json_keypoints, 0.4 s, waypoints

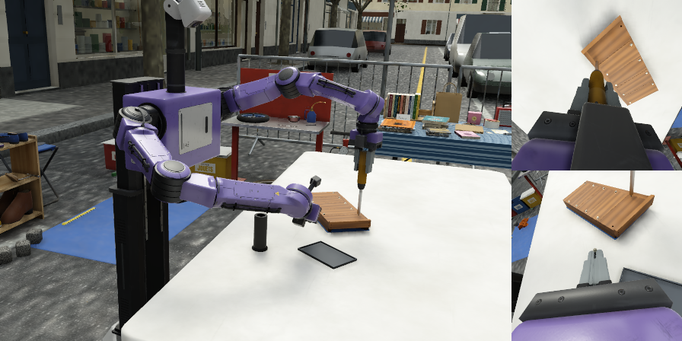R 548 -15 838, -11 84 -53, 99 5 -13, 2. L 652 192 962, 0 0 -100, -98 19 0, 30. Base. Camera 1028 -1365 1392, -42 86 -28, 89 45 3
{"right": {"points": [561.6, -115.5, 901.5, 537.3, -15.4, 839.0, 558.9, -14.3, 836.2]}, "left": {"points": [652.3, 192.4, 1081.8, 627.9, 197.0, 961.8, 676.6, 187.4, 961.8]}, "base": [0.0, 0.0, 0.000]}

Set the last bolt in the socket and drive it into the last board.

{"right": {"points": [554.7, -108.4, 862.1, 529.6, 8.6, 849.1, 549.5, 11.2, 848.9]}, "left": {"points": [653.4, 192.8, 1075.7, 643.3, 194.8, 955.7, 663.0, 190.9, 955.6]}}
